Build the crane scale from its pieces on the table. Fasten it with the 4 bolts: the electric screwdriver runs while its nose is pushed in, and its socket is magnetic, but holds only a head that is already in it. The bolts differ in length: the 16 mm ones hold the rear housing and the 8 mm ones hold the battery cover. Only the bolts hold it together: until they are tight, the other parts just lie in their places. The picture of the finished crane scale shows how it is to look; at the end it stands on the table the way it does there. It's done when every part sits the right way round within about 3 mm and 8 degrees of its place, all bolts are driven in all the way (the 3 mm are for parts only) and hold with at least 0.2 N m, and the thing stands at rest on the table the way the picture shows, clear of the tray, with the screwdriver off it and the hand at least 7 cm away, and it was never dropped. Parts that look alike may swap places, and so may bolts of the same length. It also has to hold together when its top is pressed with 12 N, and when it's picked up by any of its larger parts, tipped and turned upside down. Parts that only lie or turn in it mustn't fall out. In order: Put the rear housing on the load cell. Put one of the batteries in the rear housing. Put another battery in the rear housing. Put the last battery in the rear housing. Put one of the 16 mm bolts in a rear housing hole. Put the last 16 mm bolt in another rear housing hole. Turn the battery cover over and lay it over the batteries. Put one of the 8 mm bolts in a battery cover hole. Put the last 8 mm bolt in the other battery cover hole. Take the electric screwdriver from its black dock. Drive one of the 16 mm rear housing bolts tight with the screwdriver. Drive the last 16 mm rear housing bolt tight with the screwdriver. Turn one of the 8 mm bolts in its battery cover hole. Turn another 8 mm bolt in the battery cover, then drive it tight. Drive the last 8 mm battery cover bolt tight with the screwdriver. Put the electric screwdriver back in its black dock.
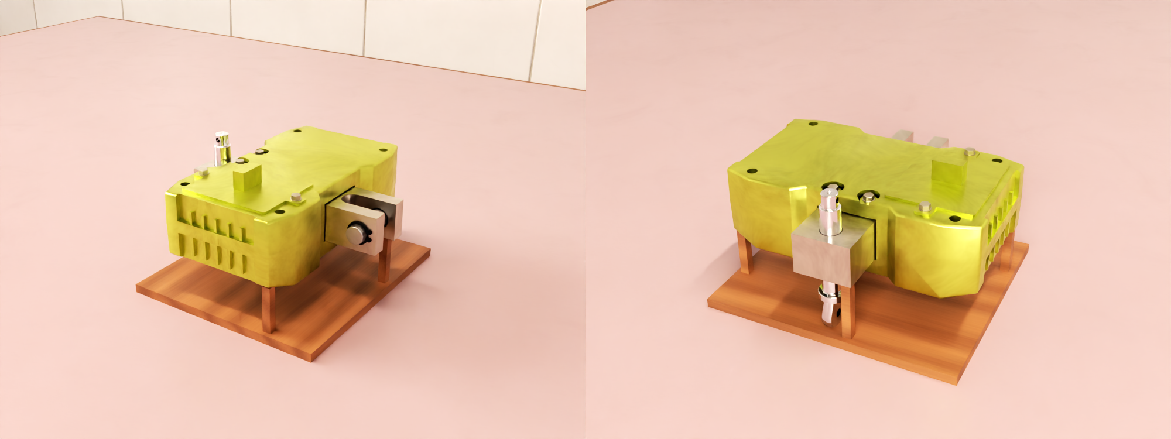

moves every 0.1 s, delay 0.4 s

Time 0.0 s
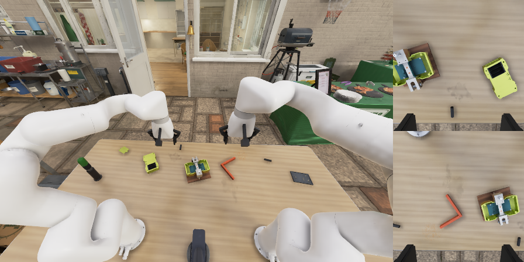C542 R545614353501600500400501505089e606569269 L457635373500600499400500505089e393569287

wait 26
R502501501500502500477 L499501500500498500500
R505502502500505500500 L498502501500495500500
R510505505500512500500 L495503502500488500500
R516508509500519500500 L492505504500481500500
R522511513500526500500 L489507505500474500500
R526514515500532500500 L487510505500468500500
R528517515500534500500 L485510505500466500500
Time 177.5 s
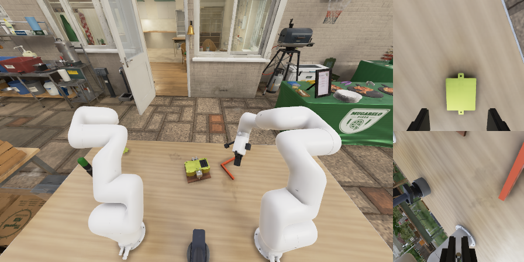C542 R558668362475561425556573540006e579577318 L353686419499600499550501587065e412589339

R466499502502484530500
R465499502502484530500
R466500502502485531500
R465500501503486532500
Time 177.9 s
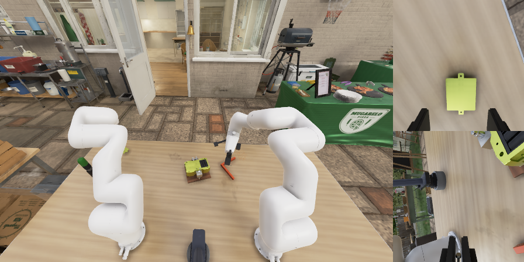C542 R543667363472551419509586551006e577582324 L353686419499600499550501587065e412589339

R464500502503487532500
R464499502503488532500
R466501502503489532500
R467503501503490532500
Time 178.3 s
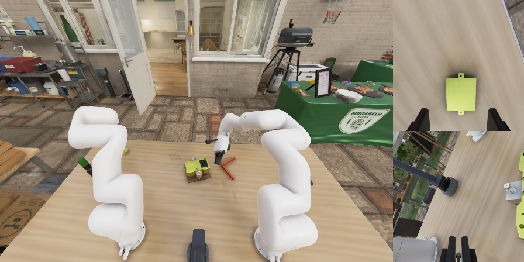C542 R529666363471541414459576550006e576589331 L353686419499600499550501587065e412589339

R466505501502491532500
R469507502502492530500
R475511501502494525500
R482514500502496518500
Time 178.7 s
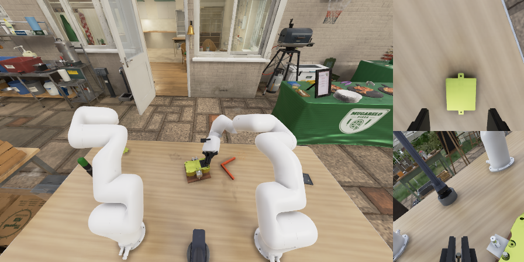C542 R513667364470531410421544542006e574598338 L353686419499600499550501587065e412589339

R490517502501499510500
R495518501
R499513501500500501500
R500507501
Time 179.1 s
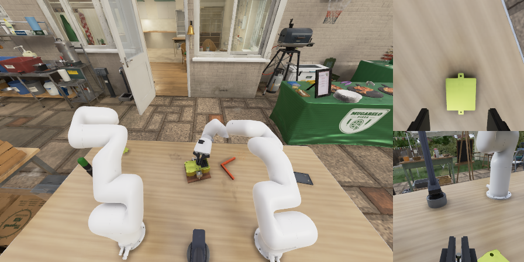C542 R502670365469522407406507533006e571611344 L353686419499600499550501587065e412589339

R500504499
hold
hold
hold
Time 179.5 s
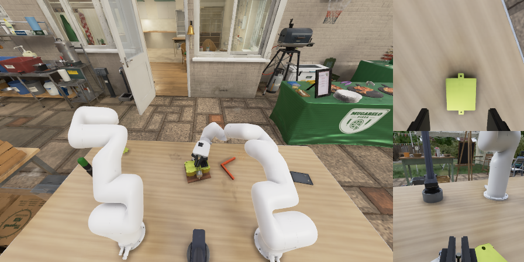C542 R500676365469520407405500532006e570618346 L353686419499600499550501587065e412589339

hold
hold
hold
hold
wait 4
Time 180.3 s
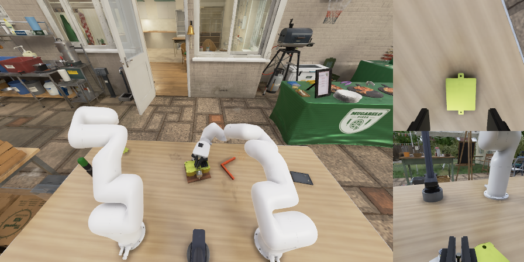C542 R500677365469520407405500532006e570618346 L353686419499600499550501587065e412589339

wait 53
R500501500
R500502500
R500504500
R500504500
R500504500
R500503500
hold
R500502500
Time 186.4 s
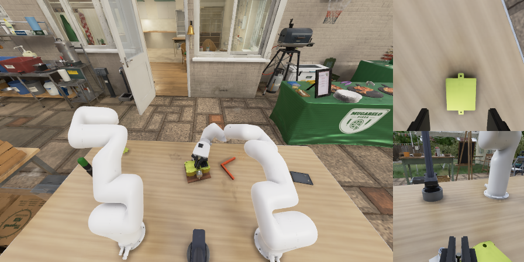C542 R500678365469520407405501532006e570619347 L353686419499600499550501587065e412589339

R500502500
R500503500
R500502500
hold
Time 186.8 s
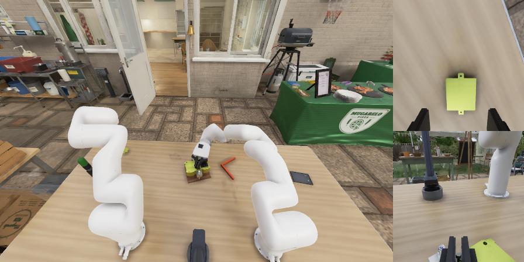C542 R500679365469520407405500532006e570619347 L353686419499600499550501587065e412589339

hold
hold
hold
hold
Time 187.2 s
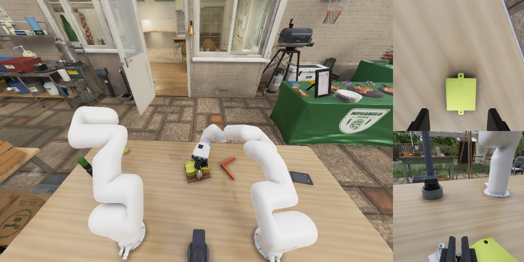C542 R500680365469520407405500532006e570620347 L353686419499600499550501587065e412589339

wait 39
R500500500500500500508
hold
hold
hold
hold
R500498500
R500495500e497494498
R500490500
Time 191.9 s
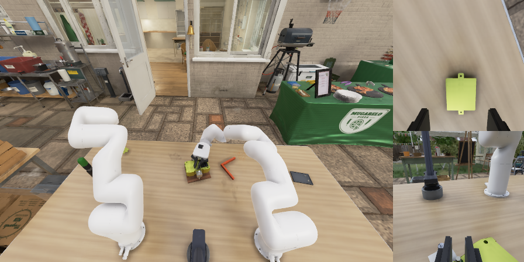C542 R500680365469520407405500532014e570620347 L353686419499600499550501587065e412589339

R500488500
R501490500
R501493500
R500496500
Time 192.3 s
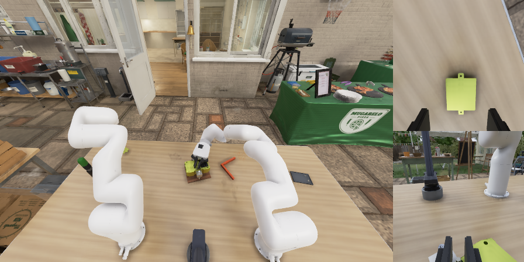C542 R500679365469520407405501532014e569619347 L353686419499600499550501587065e412589339

hold
hold
hold
hold
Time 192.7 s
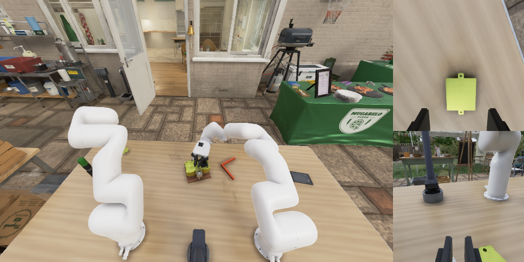C542 R500675365469520407405501532014e569616346 L353686419499600499550501587065e412589339

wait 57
L500501500
L500505500
L501511501
L503518501500499500500
L504522501
L503524501
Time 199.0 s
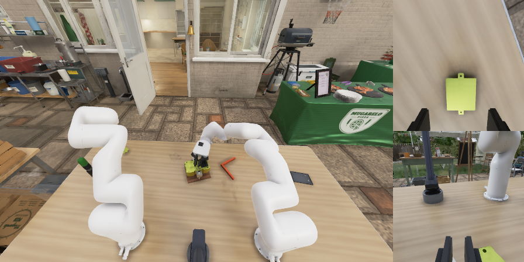C542 R500675365469520407405500532014e569616346 L353686419499600499550501587065e412589339

L501522500
L500518499
L499512500
L500508500
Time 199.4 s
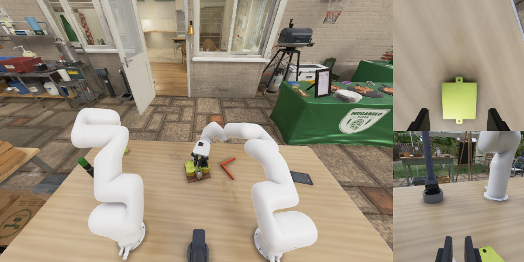C542 R500675365469520407405500532014e569616346 L354693419499600499549501587065e412591341

L501504500
L500501500
hold
L500500500500500500476
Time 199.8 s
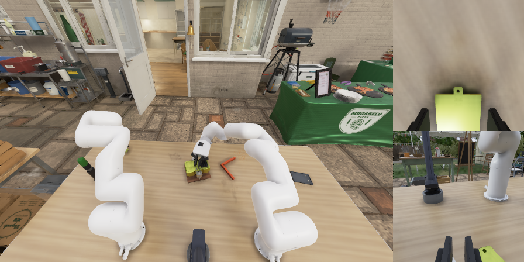C542 R500675365469520407405500532014e569616346 L354701419499600499549501587065e412594344

hold
hold
hold
hold
hold
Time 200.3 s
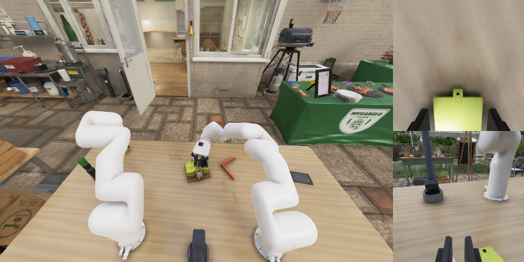C542 R500675365469520407405500532014e569616346 L354702419499600499549501587065e412594344

hold
hold
hold
hold
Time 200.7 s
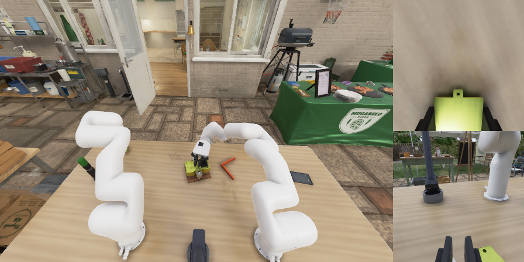C542 R500675365469520407405500532014e569616346 L354702419499600499549501587051e412594344

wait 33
L500499500
L500496500
L501491500
L504484500500500498500
R500499500 L511478498500500496500
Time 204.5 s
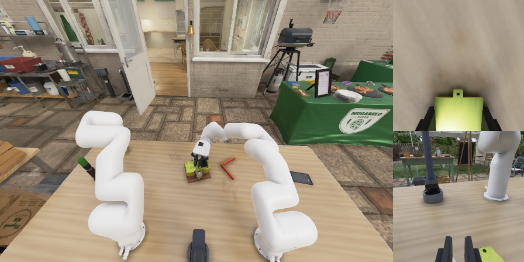C542 R500675365469520407405500532014e569616346 L354702419499600499549501587050e412594344

R500496500501501499500 L520473494500501493500
R500493501502503497510 L531472491499502490500
R501489503503506495500 L540474489499503487500
R502488505503510492500 L547476489499504484500
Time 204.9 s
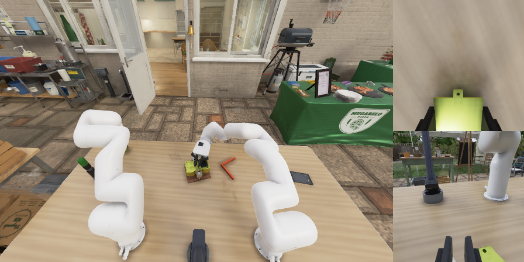C542 R500675365469520407405501532014e569616346 L355697419501600500549500587050e412592343

R503486507503514490500 L548477489499504484500
R503486508503517488500 L549478489499503483500
R504487509503519488500 L549479490500503483500
R503486508502521489500 L551481488500503483500
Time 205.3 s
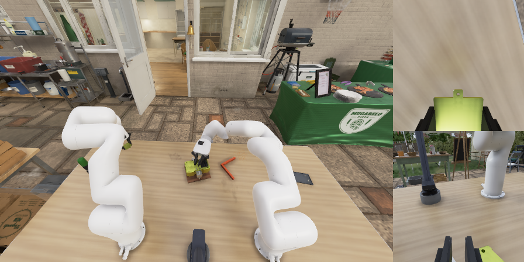C542 R500672366464524410407505538019e571611344 L369686415516599499551492586050e413584335

R505487509500521490500 L550482488500503483500
R504487508498521492500 L549482487500503483500
R504487508498522494500 L549481488501503483500
R504487507496523495500 L550480488501503482500
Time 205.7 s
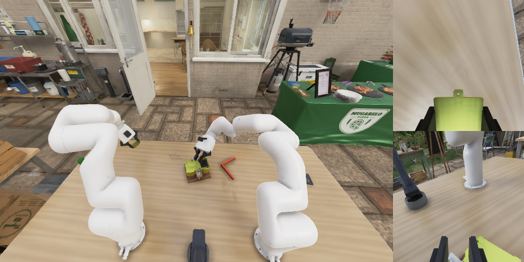C542 R501666369448535422422517560024e575596336 L390676411539592498552480583050e413578327

R504487507494522497500 L549482487501503482500
R505487508493522498500 L548482487502503483500
R505487509492522500500 L549480487502502483500
R504488508491521502500 L550480487501502482500
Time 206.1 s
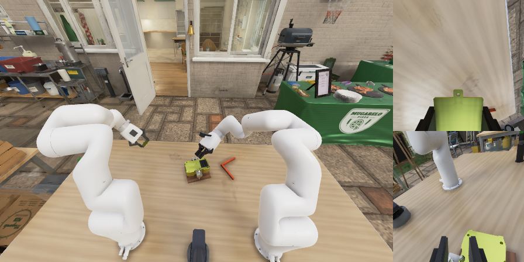C542 R503660372430540441447527581024e579583325 L411668406560580497549467581050e414574321

R504489508490520503500 L548481488502502483500
R504487509490520505500 L549482487502502483500
R504487508489519507500 L548482486502502483500
R505488508487518508500 L550483485502501482500
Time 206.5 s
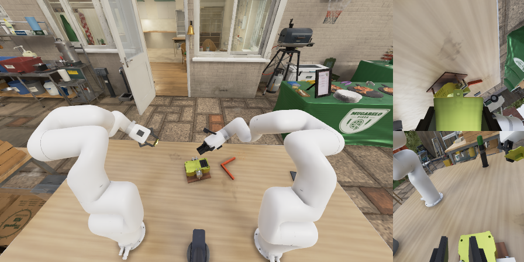C542 R505655376415536462476538589024e582575315 L432660400577563496542454578050e415571315

R505488508486517510500 L550484486502501482500
R504490507487515511500 L548485488502501483500
R504491506488513511500 L549487488503501482500
R503492505490510510500 L547490489503500483500
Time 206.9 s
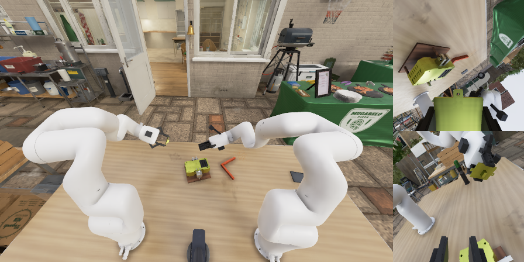C542 R506649380405525483498551586024e583571307 L453652394591542495531442575050e416569311

R503495504492506508500 L543493490502500485500
R501497503495503505500 L536494492502500487500
L524497494501499491500
R500500500 L515499496500499494500
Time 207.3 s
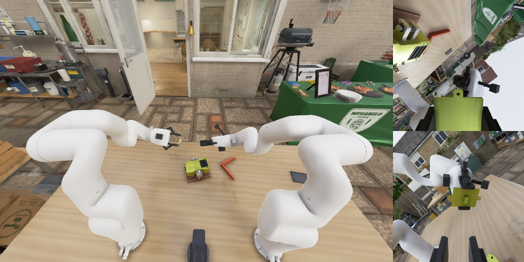C542 R508645383400508500506567574025e584570304 L474646389598518494517433572050e418569309

L506499499
hold
L500500500
hold
